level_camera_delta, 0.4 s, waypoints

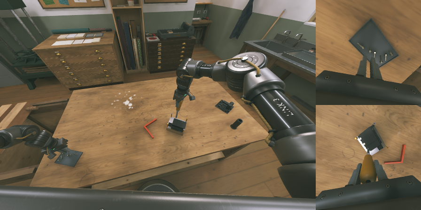R 150 554 498, -1 100 1, -69 0 -72, 34. L -623 745 242, 4 100 4, -90 6 -44, 11. Base. Camera 800, 0 75 66, 100 0 0

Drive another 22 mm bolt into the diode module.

R500499500500500500466 L478501495495479505500 B500500500
